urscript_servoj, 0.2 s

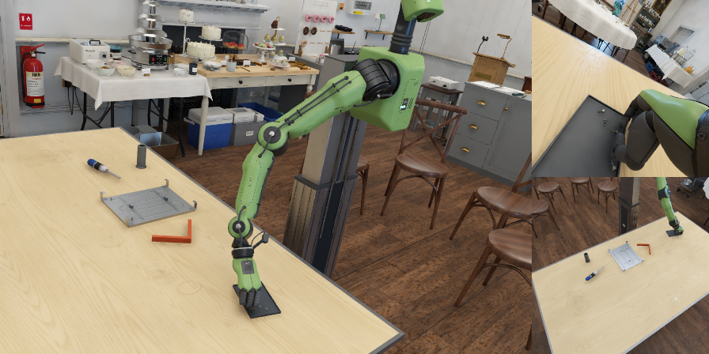R joints -38 47 49 19 64, 129 -601 768, 5 -2 -100, 91 -42 5, 3, tips 18 34 106, 18 60 108, 7 44 74, -10 40 66. Torso joints 850. Base. Camera 860 -1416 1657, -62 68 -40, 68 71 15
servoj([-0.6579, 0.8134, 0.8608, 0.3337, 1.1231])
rq_move(246)
set_thumb([0.018, 0.034, 0.106])
set_index([0.018, 0.060, 0.108])
set_middle([0.007, 0.044, 0.074])
set_ring([-0.010, 0.040, 0.066])
set_torso([0.850])
set_base([0.000, 0.000, 0.0000])

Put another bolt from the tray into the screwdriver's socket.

servoj([-0.6625, 0.8100, 0.8984, 0.2572, 1.2267])
set_index([0.018, 0.059, 0.108])
set_base([0.000, 0.000, -0.0002])
